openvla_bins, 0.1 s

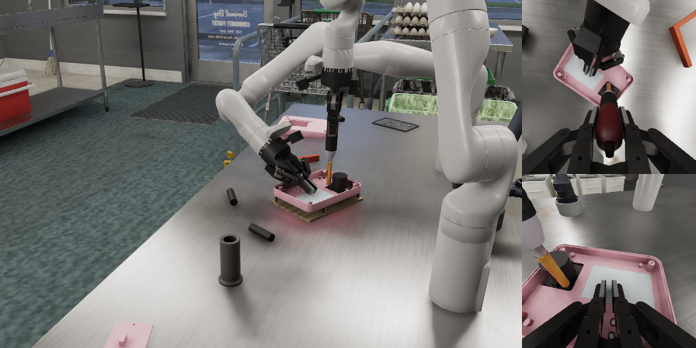R 119 28 1298, 66 69 -29, -63 30 -72, 8. L 180 -124 1270, -1 91 41, 20 -40 89, 29. Camera 579, 0 -92 -39

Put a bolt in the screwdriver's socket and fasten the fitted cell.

128 128 128 128 128 128 27 128 129 128 128 128 128 0
